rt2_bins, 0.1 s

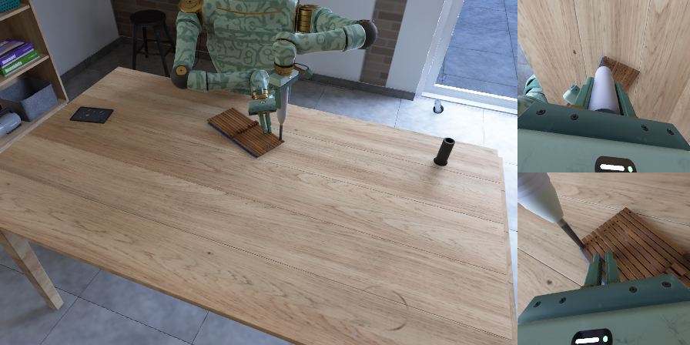R 472 131 30, 70 31 -64, 40 -91 0, 9. L 497 186 180, -1 0 -100, 88 -47 -1, 36. Base. Camera 1688 298 948, -72 -12 -68, -17 99 1

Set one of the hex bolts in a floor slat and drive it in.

0 128 128 128 128 128 128 234 128 128 128 128 128 128 195 128 128 128
